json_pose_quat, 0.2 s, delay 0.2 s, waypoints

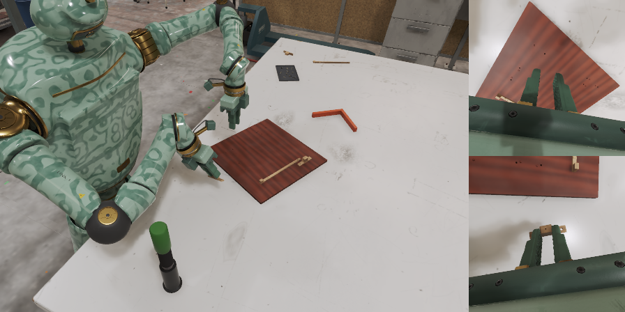R 454 73 75, 37 28 -89, 92 -24 31, 17. L 427 271 122, 1 0 -100, 0 100 0, 22. Base. Camera 821 -532 792, -32 66 -68, 90 44 0
{"right": {"position": [0.454, 0.073, 0.075], "rotation": [0.012, 0.749, 0.618, 0.238], "gripper": 0.017}, "left": {"position": [0.427, 0.271, 0.122], "rotation": [0.003, -0.002, 1.000, -0.002], "gripper": 0.022}, "base": [0.000, 0.000, 0.000]}

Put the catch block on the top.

{"right": {"position": [0.472, 0.127, 0.077], "rotation": [-0.086, 0.770, 0.562, 0.290], "gripper": 0.000}, "left": {"rotation": [0.003, -0.005, 1.000, -0.001]}}
